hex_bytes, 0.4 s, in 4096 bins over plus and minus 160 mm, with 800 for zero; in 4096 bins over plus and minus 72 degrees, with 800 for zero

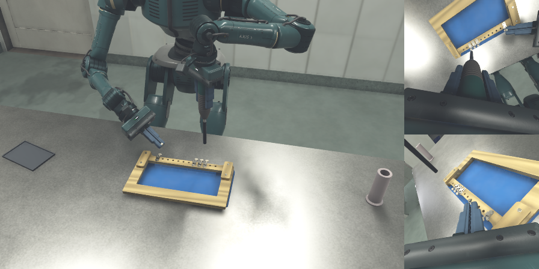R -138 759 950, 72 50 -48, -66 29 -69, 2. L 5 573 912, 1 100 1, -58 0 82, 35. Base. Camera 832, 0 61 80, 100 0 0

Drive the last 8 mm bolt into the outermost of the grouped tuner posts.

96D58FB4A83F94063EFFF8037F580A7FC7FF546FE7800800800
